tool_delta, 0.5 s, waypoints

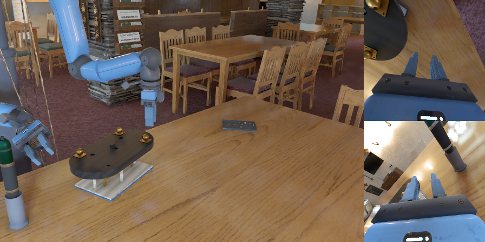R -375 451 814, 59 15 -79, -72 54 -44, 34. L -97 455 1097, 0 100 -1, 11 1 99, 34. Base. Camera 573, 1 38 92, 100 -3 0

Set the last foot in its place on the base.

R529552511467515564504 L500500500 B500500500
